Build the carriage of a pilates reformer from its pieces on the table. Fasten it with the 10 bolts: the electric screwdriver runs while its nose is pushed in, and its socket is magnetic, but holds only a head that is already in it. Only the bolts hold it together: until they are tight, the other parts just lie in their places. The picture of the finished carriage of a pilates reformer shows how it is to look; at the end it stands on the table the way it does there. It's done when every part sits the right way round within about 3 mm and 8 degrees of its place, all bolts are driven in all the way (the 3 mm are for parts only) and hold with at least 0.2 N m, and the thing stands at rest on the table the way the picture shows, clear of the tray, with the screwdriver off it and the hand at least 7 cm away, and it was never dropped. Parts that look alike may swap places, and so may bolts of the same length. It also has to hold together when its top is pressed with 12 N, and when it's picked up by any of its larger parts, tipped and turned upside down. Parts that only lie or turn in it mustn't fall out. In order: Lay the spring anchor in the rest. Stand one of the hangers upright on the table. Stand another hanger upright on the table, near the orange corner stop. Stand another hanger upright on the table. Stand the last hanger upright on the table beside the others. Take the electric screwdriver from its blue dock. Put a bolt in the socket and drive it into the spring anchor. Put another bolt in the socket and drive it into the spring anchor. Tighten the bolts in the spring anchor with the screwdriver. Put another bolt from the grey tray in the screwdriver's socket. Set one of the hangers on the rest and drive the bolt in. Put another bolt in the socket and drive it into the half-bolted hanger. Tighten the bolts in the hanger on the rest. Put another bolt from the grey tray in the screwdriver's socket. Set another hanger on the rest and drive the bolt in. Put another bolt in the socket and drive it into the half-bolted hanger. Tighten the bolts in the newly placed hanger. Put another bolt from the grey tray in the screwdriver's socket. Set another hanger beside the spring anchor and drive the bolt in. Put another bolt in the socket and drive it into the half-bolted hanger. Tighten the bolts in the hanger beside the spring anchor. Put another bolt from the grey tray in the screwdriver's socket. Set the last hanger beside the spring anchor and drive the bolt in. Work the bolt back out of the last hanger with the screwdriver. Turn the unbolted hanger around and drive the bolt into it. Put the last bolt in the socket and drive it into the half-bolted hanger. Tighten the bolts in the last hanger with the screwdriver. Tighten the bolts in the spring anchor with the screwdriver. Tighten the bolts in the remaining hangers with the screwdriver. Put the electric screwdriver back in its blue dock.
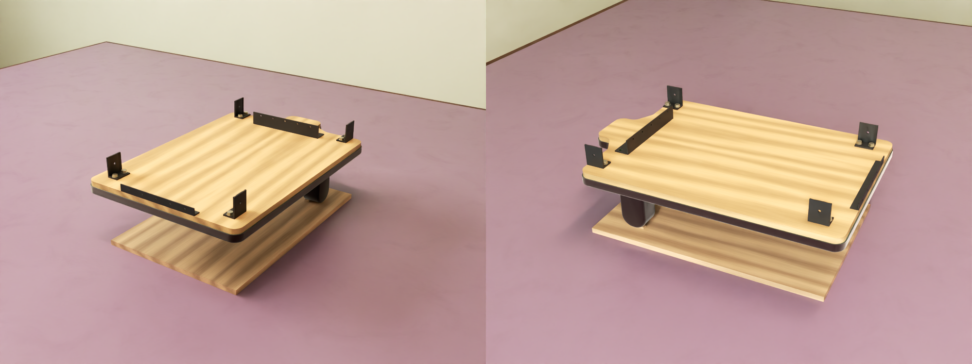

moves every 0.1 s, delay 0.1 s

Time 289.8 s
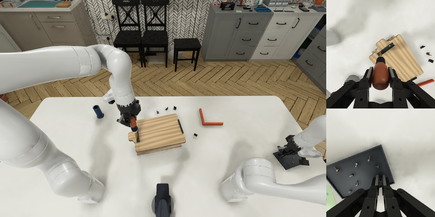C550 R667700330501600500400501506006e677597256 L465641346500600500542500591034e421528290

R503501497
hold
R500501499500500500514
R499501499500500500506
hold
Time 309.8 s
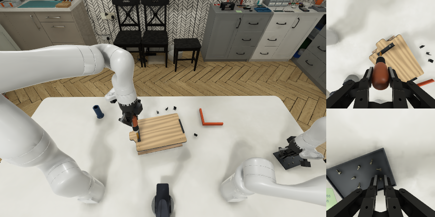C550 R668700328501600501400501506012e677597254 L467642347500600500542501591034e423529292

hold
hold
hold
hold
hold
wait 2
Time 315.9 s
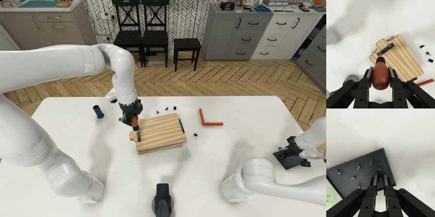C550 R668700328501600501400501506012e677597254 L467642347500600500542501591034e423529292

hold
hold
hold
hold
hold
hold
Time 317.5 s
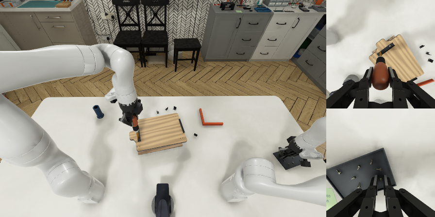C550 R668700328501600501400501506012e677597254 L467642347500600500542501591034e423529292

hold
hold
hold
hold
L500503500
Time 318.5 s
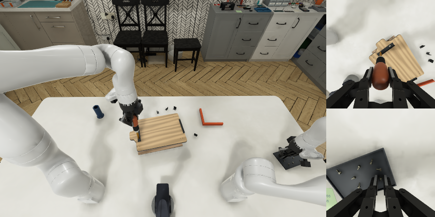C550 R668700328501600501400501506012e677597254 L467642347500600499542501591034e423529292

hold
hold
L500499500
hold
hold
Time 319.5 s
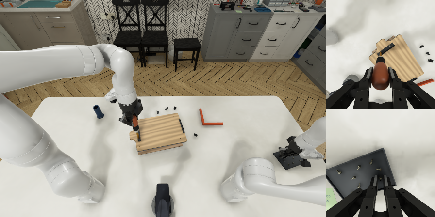C550 R668700328501600501400501506012e677597254 L467642347500600500542500591034e423529292

hold
hold
hold
hold
hold
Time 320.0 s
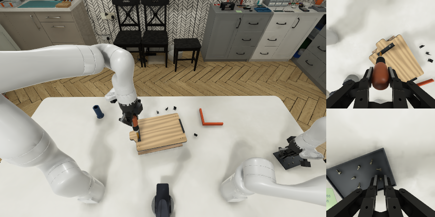C550 R668700328501600501400501506012e677597254 L467642347500600500542500591034e423529292

hold
hold
hold
hold
hold
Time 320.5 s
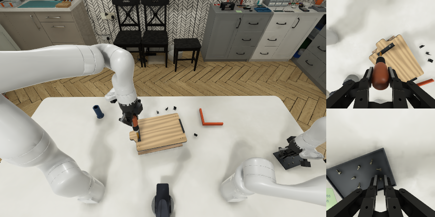C550 R668700328501600501400501506012e677597254 L467642347500600500542500591034e423529292

hold
hold
hold
L500501500
L500506500
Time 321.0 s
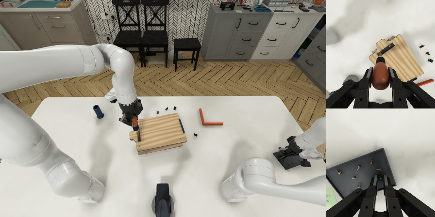C550 R668700328501600501400501506012e677597254 L467642347500600500542500591034e423529292

L501509500
L500504500
L499497500500501500500
L499496500
L500497499
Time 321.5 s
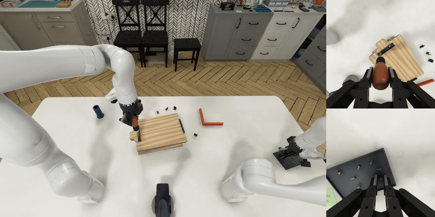C550 R668700328501600501400501506012e677597254 L467642347500600500543500591034e423529292

hold
hold
hold
hold
hold
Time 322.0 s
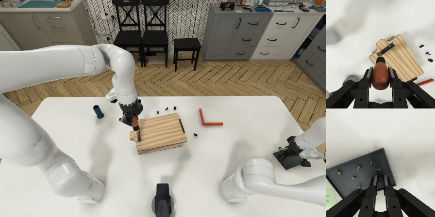C550 R668700328501600501400501506012e677597254 L467642347500600500543500590034e423529292

hold
L500499500
hold
hold
hold
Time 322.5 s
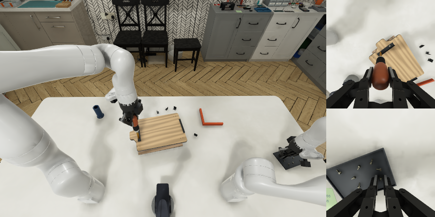C550 R668700328501600501400501506012e677597254 L467642347500600500543500590034e423529292

hold
hold
hold
hold
hold
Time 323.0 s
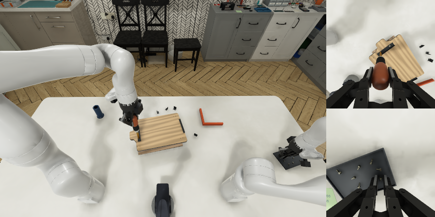C550 R668700328501600501400501506012e677597254 L467642347500600500543500590034e423529292

hold
hold
hold
hold
hold
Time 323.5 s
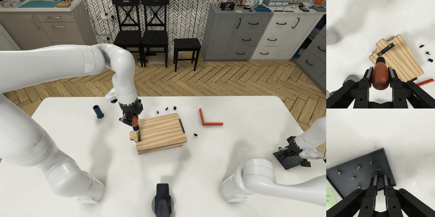C550 R668700328501600501400501506012e677597254 L467642347500600500543500590034e423529292

hold
hold
hold
hold
hold
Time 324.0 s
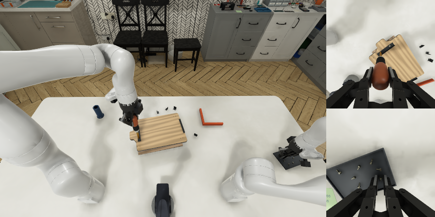C550 R668700328501600501400501506012e677597254 L467642347500600500543500590034e423529292

hold
hold
hold
hold
hold
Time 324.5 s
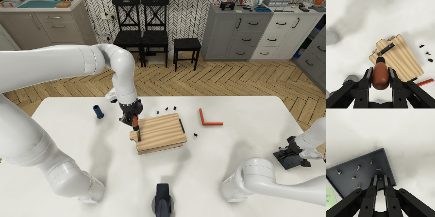C550 R668700328501600501400501506012e677597254 L467642347500600500543500590034e423529292

hold
hold
hold
hold
hold
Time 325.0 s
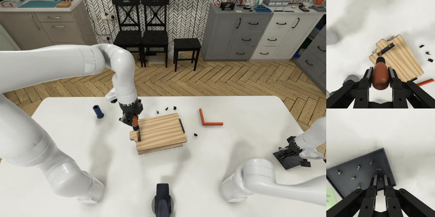C550 R668700328501600501400501506012e677597254 L467642347500600500543500590034e423529292

hold
hold
hold
hold
hold
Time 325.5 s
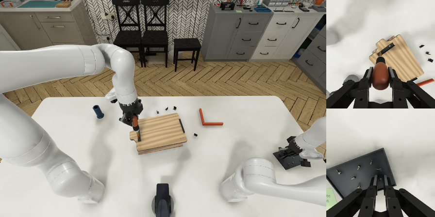C550 R668700328501600501400501506012e677597254 L467642347500600500543500590034e423529292

R500499502 L500499500499499500500
R500499505 L500499500499497500500
R501498507 L500499500499495500500
R501499507500500500497 L500498500499495500500
R500499505 L500497500500498500500
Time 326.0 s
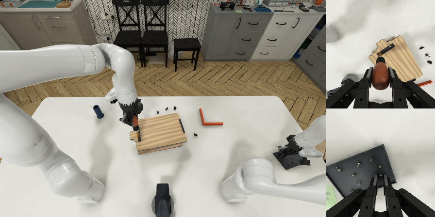C550 R668699330501600501400501506012e677597256 L467642347500600499538501592034e423529292

L501496499500503500500
L501495499500502500500
L500495500499498500500
R500501500 L499497500500497500500
L500498500500498500500
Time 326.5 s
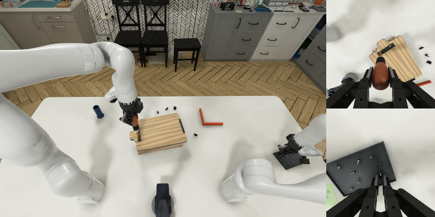C550 R668699331501600501400501506009e678596257 L467640347500600499537501593034e423529292

R499502499 L500499500
R500502500
R500502500
hold
hold
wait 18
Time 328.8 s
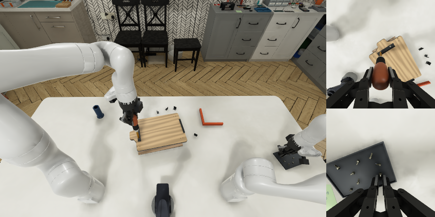C550 R668700331501600501400501506009e678597257 L467640347500600499536501593034e423529291

hold
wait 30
R500500500500500500495 L500499502
L498499508
R500500500500500500493 L496499514
L495499517
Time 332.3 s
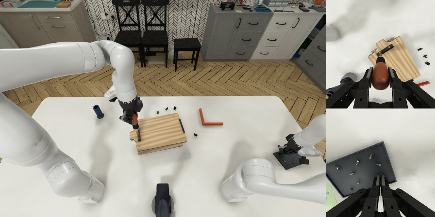C550 R668700331501600501400501506002e678597257 L467640349500600499536501593034e423529292

L496499518
L496499519
R500499500 L496500518
R500494500 L497501515
R500490500e498496498 L498501511501500500500
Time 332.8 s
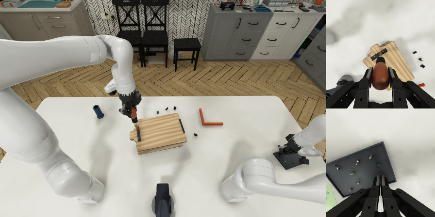C550 R668700331501600501400501506002e678597257 L465640359500600499536501593034e427529297

R501489499 L499501505
R500492499 L501501501
L501501500
hold
L500500501
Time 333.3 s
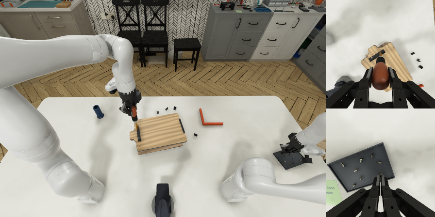C550 R668696331501600501400501506002e677594256 L464641361500600499536501593034e428530299

hold
hold
L500501500
hold
hold
